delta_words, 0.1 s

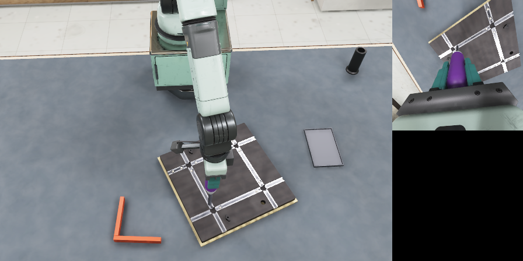R 43 888 489, 0 100 0, -9 0 100, 34. Camera 1071, 0 81 58, 100 0 0

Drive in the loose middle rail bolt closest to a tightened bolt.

R down 4 tipaway 0 close 10
